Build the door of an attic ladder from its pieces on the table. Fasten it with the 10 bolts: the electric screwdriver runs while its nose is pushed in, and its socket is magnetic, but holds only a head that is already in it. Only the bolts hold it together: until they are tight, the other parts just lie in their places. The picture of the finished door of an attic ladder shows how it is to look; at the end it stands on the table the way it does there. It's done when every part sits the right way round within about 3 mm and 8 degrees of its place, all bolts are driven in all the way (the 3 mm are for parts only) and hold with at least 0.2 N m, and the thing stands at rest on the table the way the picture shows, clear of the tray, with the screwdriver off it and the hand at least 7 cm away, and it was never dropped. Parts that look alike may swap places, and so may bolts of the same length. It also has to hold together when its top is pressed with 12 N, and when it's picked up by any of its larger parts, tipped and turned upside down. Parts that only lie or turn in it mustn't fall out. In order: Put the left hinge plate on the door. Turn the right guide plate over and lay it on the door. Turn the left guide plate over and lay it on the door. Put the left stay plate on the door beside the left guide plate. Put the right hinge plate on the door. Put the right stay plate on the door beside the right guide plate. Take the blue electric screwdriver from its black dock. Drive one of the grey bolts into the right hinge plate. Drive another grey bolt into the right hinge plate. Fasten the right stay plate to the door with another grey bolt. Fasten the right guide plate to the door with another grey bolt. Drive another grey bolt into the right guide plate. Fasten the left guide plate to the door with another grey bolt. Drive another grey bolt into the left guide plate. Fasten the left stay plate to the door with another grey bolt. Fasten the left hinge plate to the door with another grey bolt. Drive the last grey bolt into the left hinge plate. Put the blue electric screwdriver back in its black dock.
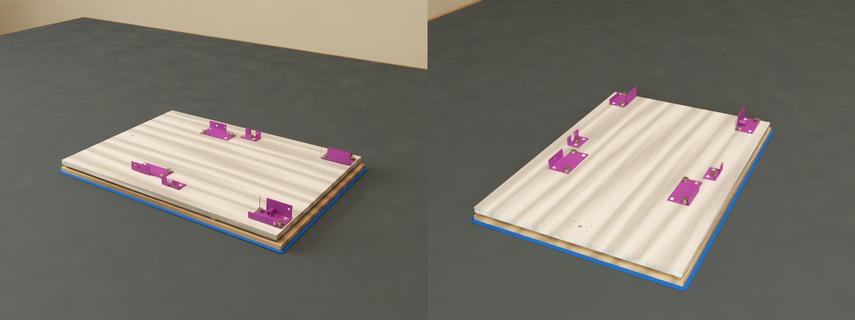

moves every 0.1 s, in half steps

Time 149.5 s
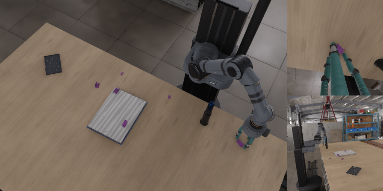C557 R639863413499600500413499451058e609758454

hold
hold
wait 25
R500498500502500499500
R500494500502500496500
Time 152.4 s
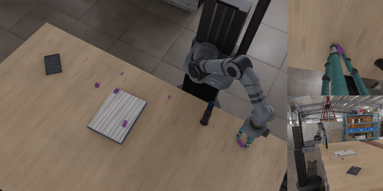C557 R639863413500600500413500451050e609758454

R499488498504500492500
R497482500508500484500
R496482501514500475500
R494486499519500466500
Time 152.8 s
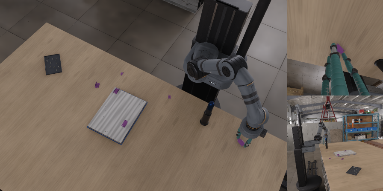C557 R639859414514599508414517452050e603757453

R493490498525500459500
R495494496527500455500
R496496495525500454500
R494498495524502455500
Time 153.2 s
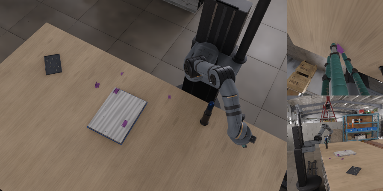C557 R638858413541588524423547457051e591764444

R492500496524502455500
R492500496525500454500
R494498495525500456500
R495500496521502462500
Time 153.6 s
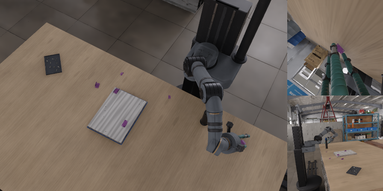C557 R636857412569561539447579470051e581778433

R496500498517502470500
R496500498512502479500
R500500500508500487500
R501500502
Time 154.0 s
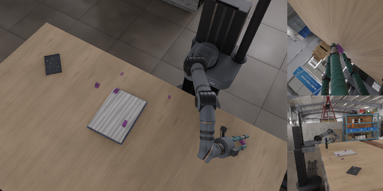C557 R635857411577547543459588477051e576789428

hold
hold
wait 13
R500502500
R500504500
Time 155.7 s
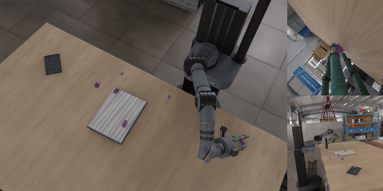C557 R635857411577547543459588477051e576789428

R500504500
R499506498
R497506500
R494504499
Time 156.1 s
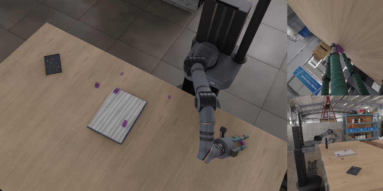C557 R635858411577547543459588477051e576790427

R492504496
R489504496500500503500
R492506496496500508500
R496504498490500517500
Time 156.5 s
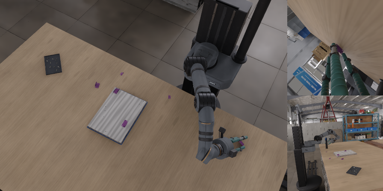C557 R633859410576549542457587476051e575789428

R500504500485500526500
R502504503484500532500
R504504502482500533500
R504504502482498533500
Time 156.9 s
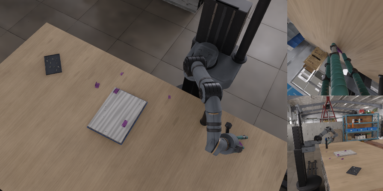C557 R634860411563569535439572467051e581776434

R503504500482498533500
R503506500482500533500
R503506500482500533500
R504506502482500533500
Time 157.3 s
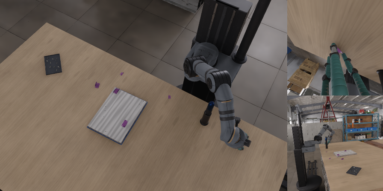C557 R634861411543587524424550458051e589766442

R504506502484500535500
R504506502484500535500
R501508502482500533500
R501508502484498532500
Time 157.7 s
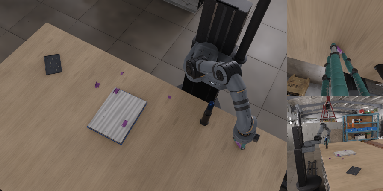C557 R635862411520597511414522454051e599760449

R503508500486498531500
R503508500486500525500
R503506500490500517500
R501502502496500511500
